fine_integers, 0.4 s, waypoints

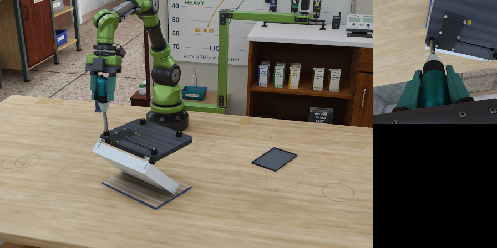R 490 -45 298, 27 0 -96, 1 100 0, 39. Camera 1824 575 840, -88 -24 -40, -26 97 -1
49026,-4529,29786,80,28639,-56,3911

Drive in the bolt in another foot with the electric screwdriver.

54662,7377,31611,-2124,28455,337,2939
